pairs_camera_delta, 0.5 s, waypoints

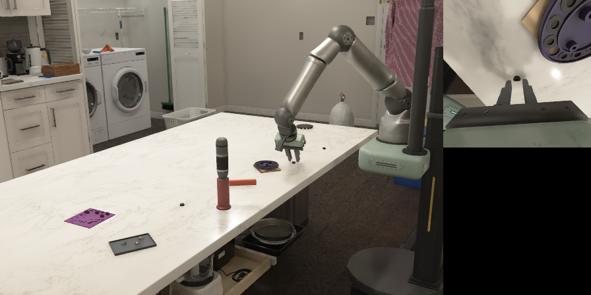R 294 43 1917, 26 70 66, -89 -10 45, 23. Base. Camera 604, -3 -96 -28

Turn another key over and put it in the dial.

position x=+0 y=+4 z=+2 rotation rx=+0.1 ry=-0.1 rz=-0.2 | base forward=+0 left=+0 turn_left=+0.0
